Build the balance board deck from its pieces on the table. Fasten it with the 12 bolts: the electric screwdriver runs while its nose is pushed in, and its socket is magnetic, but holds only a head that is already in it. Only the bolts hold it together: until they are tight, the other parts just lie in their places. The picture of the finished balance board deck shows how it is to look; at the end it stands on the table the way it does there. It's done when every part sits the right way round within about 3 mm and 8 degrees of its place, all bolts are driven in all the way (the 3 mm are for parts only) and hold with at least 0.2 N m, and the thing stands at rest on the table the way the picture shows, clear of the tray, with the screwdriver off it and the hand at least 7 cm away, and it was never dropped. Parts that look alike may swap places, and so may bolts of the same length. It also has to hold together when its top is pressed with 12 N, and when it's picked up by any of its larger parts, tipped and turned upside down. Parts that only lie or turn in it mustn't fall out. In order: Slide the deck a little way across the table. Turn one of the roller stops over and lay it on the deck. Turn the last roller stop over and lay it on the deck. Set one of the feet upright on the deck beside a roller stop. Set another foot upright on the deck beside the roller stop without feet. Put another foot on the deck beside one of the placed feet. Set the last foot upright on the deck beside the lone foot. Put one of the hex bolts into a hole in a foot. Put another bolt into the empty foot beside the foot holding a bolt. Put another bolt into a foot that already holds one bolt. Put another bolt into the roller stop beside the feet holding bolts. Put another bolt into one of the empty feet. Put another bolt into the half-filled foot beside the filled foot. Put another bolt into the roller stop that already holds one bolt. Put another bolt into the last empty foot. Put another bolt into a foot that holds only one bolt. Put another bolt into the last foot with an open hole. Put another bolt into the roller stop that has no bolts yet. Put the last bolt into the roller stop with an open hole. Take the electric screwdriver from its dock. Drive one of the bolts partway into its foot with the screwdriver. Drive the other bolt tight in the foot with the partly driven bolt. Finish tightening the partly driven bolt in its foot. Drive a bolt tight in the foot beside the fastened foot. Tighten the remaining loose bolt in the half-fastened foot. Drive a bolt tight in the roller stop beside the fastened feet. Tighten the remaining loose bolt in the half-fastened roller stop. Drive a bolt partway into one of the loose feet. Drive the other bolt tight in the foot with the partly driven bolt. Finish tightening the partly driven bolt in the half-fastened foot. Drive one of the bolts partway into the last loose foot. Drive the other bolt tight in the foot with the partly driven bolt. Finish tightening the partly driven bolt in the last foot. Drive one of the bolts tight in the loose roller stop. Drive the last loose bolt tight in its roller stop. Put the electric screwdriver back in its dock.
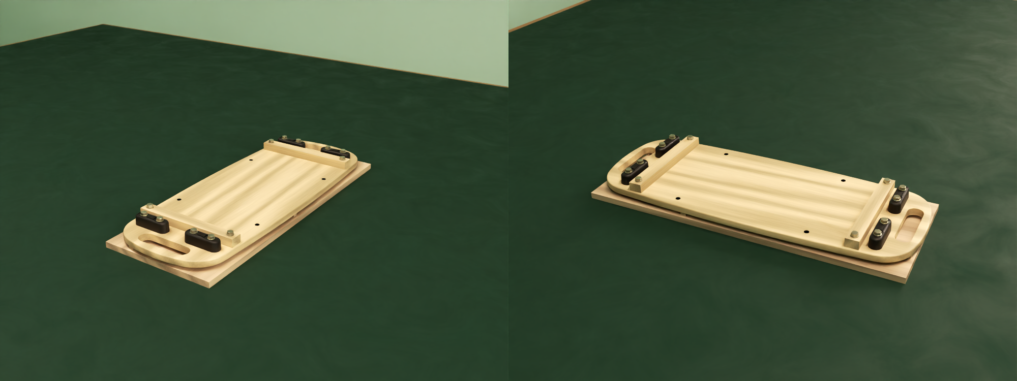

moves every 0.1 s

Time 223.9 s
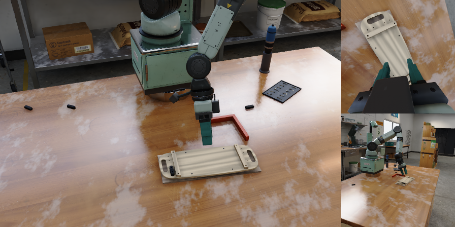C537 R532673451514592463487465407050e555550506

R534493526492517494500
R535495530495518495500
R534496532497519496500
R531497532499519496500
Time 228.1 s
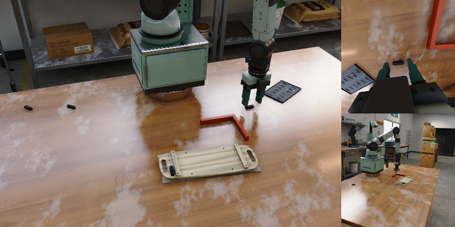C537 R581687521499600503407500464050e566548526

R500511501504505502500
R501512501504504502500
R501510500503503501500
R501508500502502500500
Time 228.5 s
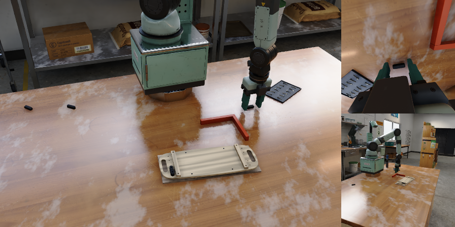C537 R581691521497600508405500469050e567552522

R501504500
R500502500
R500501500
hold
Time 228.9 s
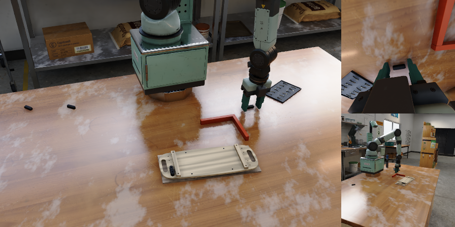C537 R581692521497600509405500470050e567554521

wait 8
R500501500
R500502501
R500502501
hold
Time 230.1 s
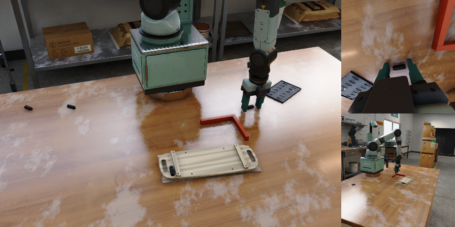C537 R581693521497600509405500470050e567554521

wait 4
R499501499
R499502499
hold
hold
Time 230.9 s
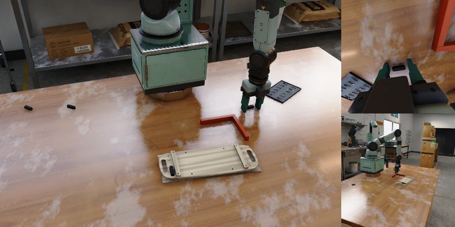C537 R581693521497600509405500470050e567555520

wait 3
R500500500500500500496
hold
hold
R500500500500500500496
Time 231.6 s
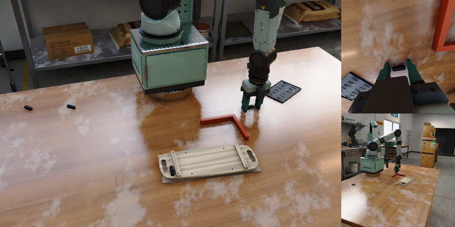C537 R581693521497600509405500470042e567555520

hold
R500500500500500500496
hold
R500500500500500500496
hold
hold
hold
R500500500500500500496
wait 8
